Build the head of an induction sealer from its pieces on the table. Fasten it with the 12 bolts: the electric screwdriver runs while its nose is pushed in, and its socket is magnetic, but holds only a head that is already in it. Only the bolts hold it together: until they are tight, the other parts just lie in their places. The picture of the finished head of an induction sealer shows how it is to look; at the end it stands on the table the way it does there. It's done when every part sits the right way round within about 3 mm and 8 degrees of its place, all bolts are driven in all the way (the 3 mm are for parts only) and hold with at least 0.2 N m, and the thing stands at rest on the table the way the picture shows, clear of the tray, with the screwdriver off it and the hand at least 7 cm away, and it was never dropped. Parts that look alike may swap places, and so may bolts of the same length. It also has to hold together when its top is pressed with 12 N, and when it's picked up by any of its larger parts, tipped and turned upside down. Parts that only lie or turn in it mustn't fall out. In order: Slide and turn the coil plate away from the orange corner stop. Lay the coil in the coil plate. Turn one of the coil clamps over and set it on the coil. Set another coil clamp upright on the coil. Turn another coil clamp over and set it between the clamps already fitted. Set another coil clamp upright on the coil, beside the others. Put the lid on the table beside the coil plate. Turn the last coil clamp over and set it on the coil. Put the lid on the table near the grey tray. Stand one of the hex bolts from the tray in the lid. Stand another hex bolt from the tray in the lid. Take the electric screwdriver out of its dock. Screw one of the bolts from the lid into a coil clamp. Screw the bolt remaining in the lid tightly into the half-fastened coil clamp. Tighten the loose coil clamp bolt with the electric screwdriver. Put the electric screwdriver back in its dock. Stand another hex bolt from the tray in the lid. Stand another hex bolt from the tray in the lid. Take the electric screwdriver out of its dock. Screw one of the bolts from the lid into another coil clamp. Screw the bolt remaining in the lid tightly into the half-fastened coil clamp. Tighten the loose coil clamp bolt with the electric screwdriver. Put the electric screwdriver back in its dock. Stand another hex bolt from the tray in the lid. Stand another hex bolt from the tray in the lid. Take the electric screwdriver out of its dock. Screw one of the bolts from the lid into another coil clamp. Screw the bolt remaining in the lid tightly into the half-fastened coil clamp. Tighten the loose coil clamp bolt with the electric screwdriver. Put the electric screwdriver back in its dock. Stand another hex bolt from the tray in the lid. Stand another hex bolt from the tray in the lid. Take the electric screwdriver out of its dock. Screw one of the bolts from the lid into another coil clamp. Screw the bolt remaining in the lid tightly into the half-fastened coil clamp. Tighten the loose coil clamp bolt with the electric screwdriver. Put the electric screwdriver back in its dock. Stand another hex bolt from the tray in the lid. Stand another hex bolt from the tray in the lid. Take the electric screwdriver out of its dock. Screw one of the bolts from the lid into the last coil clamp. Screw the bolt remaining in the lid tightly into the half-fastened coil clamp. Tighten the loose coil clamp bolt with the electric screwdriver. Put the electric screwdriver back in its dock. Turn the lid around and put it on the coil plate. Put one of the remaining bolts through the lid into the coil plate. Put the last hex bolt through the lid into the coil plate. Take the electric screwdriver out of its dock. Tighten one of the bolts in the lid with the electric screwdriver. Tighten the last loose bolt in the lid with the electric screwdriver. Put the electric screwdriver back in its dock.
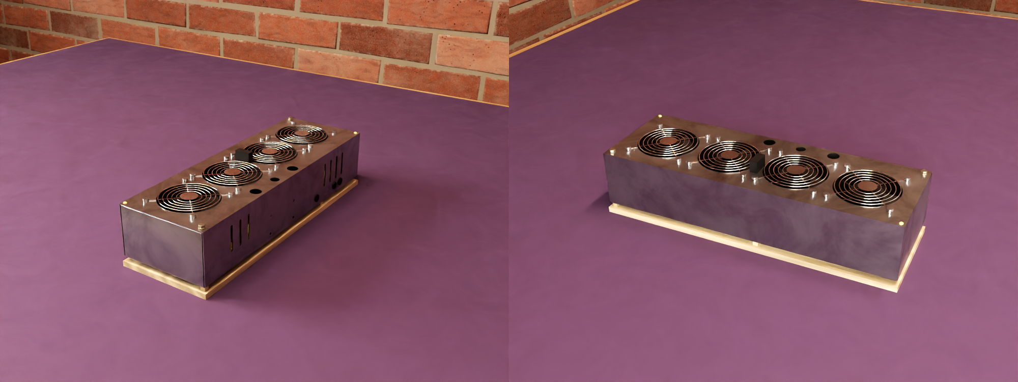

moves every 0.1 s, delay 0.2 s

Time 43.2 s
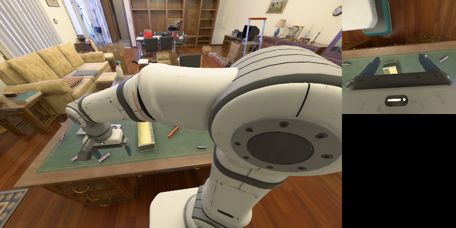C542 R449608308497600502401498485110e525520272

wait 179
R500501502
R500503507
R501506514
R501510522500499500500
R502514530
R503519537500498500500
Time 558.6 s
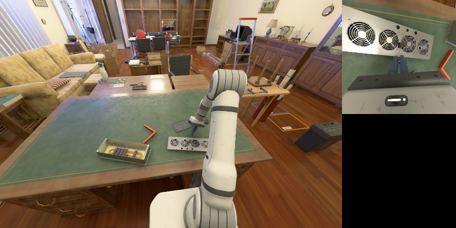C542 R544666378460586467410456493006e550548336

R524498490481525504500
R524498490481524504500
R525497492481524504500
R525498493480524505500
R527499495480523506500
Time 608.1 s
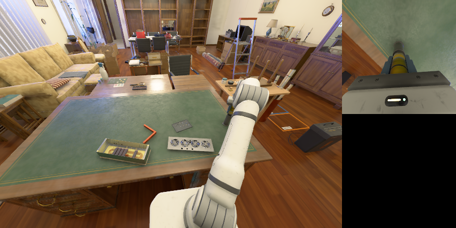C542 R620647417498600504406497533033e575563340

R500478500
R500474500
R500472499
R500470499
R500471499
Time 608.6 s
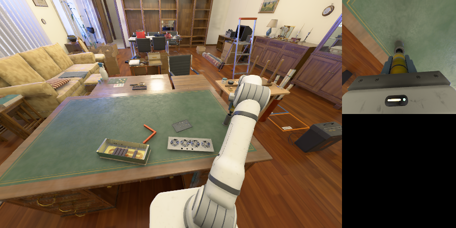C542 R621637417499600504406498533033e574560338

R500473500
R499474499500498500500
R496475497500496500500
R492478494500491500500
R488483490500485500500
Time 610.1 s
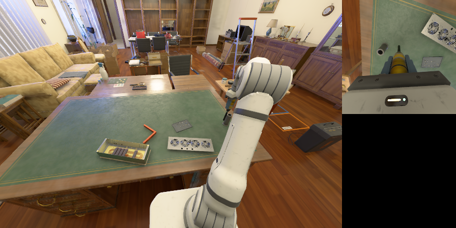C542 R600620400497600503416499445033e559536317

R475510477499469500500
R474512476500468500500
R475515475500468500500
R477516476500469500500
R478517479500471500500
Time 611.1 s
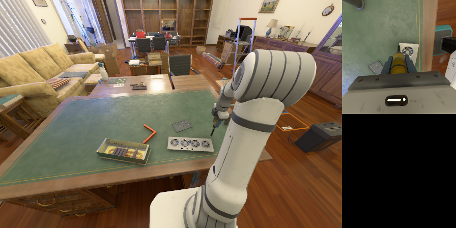C542 R572635378497600499511500401033e547526302

R500500500500500500500
hold
hold
hold
hold
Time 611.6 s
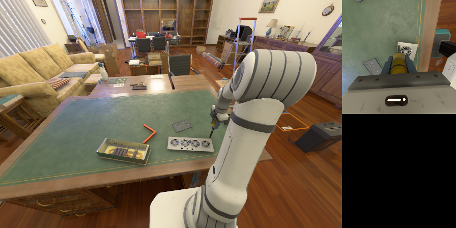C542 R571636377497600499518499402033e547526301

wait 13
R501500500
R502502499
R504504499
R505506499
R504507500
R502505499
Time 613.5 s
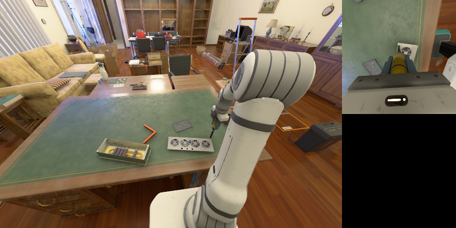C542 R572638377497600499518499402033e547526302

R500502499
hold
hold
hold
hold
hold
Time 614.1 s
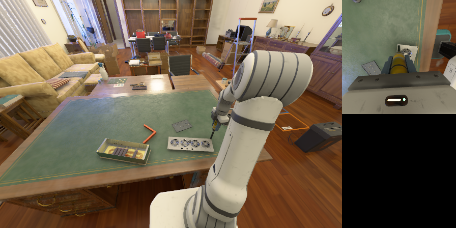C542 R572640377497600499518499402033e548527303

R500500500
R500503500
R500505500
R500505500
R500503500
R500503500
R500503500
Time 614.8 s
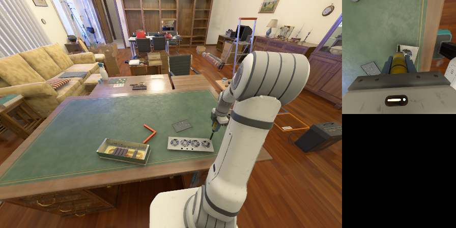C542 R572643377497600499518499402033e549527305

R500504500
hold
R500502500
hold
hold
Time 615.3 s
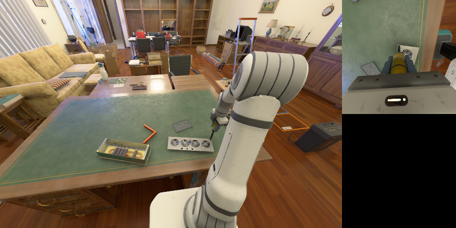C542 R573643377497600499518499402033e549528305

R500503500
hold
hold
hold
hold
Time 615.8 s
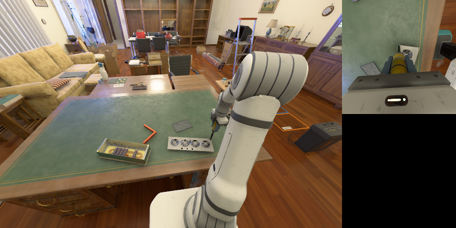C542 R573643377497600499518499402033e549528305

R500503499
hold
hold
hold
R500503500
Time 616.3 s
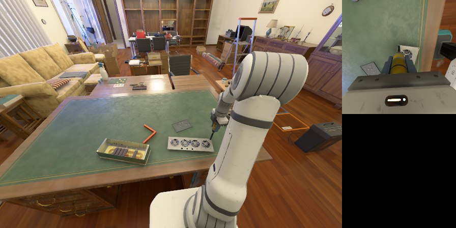C542 R573643377497600499518499402033e549528305

hold
hold
hold
hold
hold
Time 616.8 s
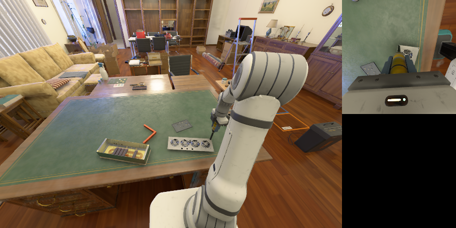C542 R573643377497600499518499402033e549528306

hold
hold
hold
hold
R500502499
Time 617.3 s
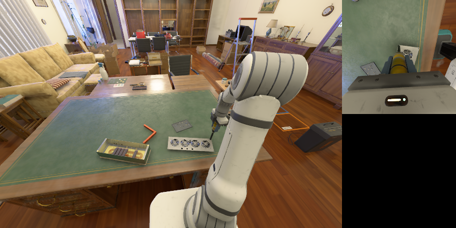C542 R573643377497600499518499402033e549528306

R500500499
R500498500
R500496500
R500492500
R500488499
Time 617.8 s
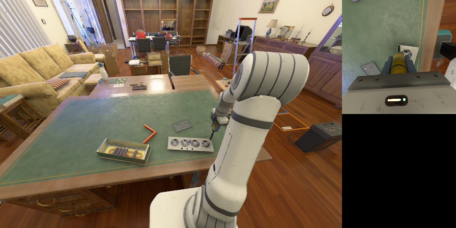C542 R573642377497600499518499402033e549527305

R498487499
R496488499
R495490499
R496493499
R498496499
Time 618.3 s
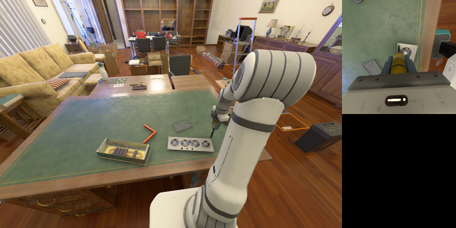C542 R571637377497600499518499402033e547526301

hold
hold
hold
hold
hold
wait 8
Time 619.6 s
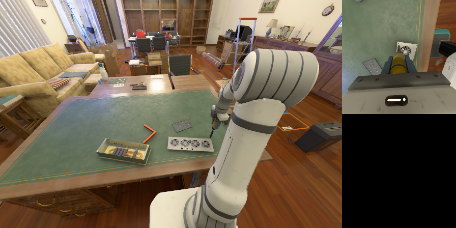C542 R571636376497600499518499402033e547526301

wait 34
R498499501500499500500
R493499503500498500500
R486498506500496500500
R476497509500493500500
R467497511500490500500
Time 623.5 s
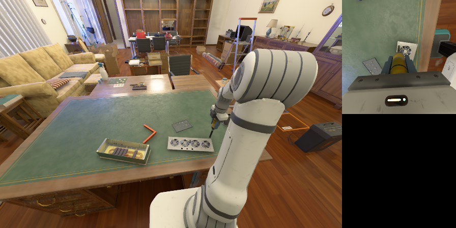C542 R568636377497600499520499402033e546526301

R458496512500487500500
R451495513500486500500
R448495512500486501500
R448495509500486501500
R449496507500486501500
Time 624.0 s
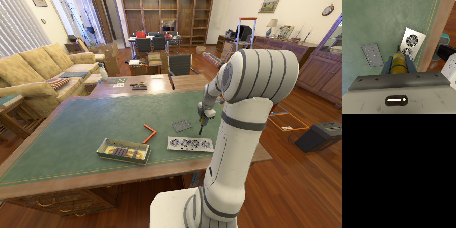C542 R546634383498600498541499409033e538526303

R448496505500486500500
R448495501500486500500
R448494497500486501500
R448494496500486501500
R448495495500486501500
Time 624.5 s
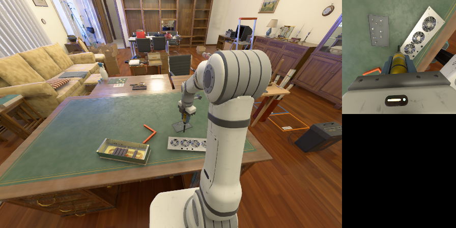C542 R518632385499600497563498423033e529526304

R449495492500486501500
R450494488500486501500
R450495486500487500500
R450496484500487500500
R451496482500486501500
